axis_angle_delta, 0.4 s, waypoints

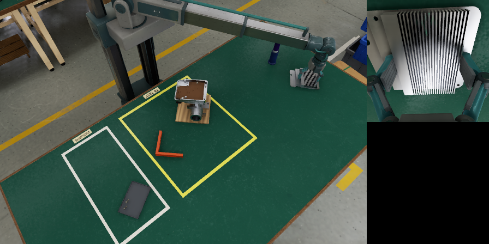R 869 590 15, -5 -5 -100, 74 66 -8, 85. Base. Camera 1283 -552 1185, -45 31 -84, 62 78 -5

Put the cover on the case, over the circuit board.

position: 0.0 0.0 1.1; rotation: -0.62 0.78 -0.02 0.1; gripper: 7.5
